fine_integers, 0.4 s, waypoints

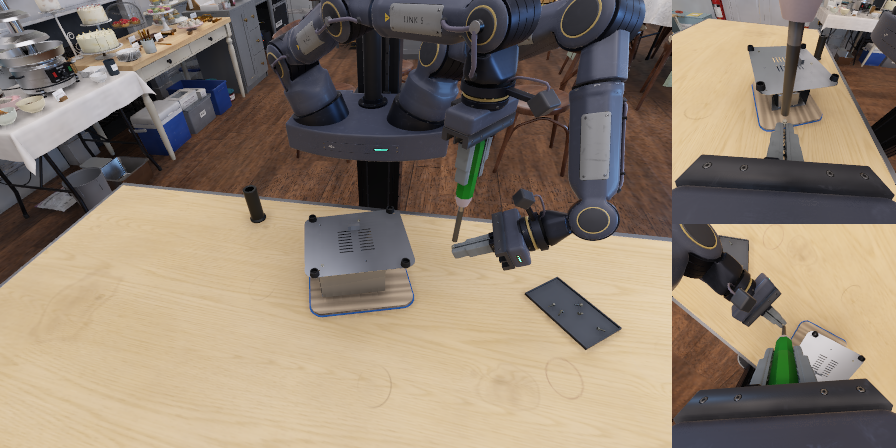R 479 259 321, 0 0 -100, 79 -62 0, 27. L 478 270 135, 0 -86 -50, -100 0 0, 2. Camera 1000 199 657, -71 -25 -66, -26 96 -8
47925,25938,32118,28227,13689,27,2698,47756,27004,13462,15859,-15881,9124,171

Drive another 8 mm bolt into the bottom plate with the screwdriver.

47731,25886,30518,28232,13693,43,0,47804,27072,13456,15862,-15883,9125,0
